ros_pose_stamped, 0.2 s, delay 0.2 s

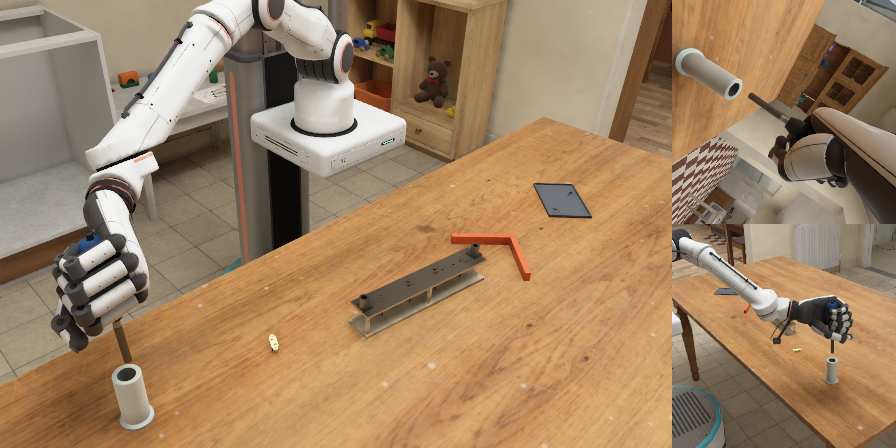R 508 -845 225, 23 -96 -18, 96 26 -11, 0, tips 49 91 145, 29 58 91, 8 55 94, -13 50 87, -30 48 83. Base. Camera 1113 -949 717, -61 58 -55, 68 73 1
pose: {position: {x: 0.5084, y: -0.8449, z: 0.2253}, orientation: {x: 0.441, y: 0.630, z: -0.422, w: 0.480}}
gripper: {position: 0.0000}
thumb: {thumb_x: 0.0492, thumb_y: 0.0915, thumb_z: 0.1454}
index: {index_x: 0.0289, index_y: 0.0583, index_z: 0.0906}
middle: {middle_x: 0.0077, middle_y: 0.0547, middle_z: 0.0937}
ring: {ring_x: -0.0135, ring_y: 0.0497, ring_z: 0.0872}
little: {little_x: -0.0302, little_y: 0.0475, little_z: 0.0833}
base: {forward: 0.0000, left: 0.0000, turn_left: 0.000}

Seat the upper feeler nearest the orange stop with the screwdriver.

pose: {position: {x: 0.5084, y: -0.8449, z: 0.2254}, orientation: {x: 0.443, y: 0.632, z: -0.419, w: 0.478}}
thumb: {thumb_x: 0.0491, thumb_y: 0.0921, thumb_z: 0.1455}
index: {index_x: 0.0295, index_y: 0.0670, index_z: 0.0843}
middle: {middle_x: 0.0069, middle_y: 0.0642, middle_z: 0.0835}
ring: {ring_x: -0.0145, ring_y: 0.0573, ring_z: 0.0774}
little: {little_x: -0.0309, little_y: 0.0546, little_z: 0.0703}
base: {forward: 0.0000, left: 0.0356, turn_left: 0.000}
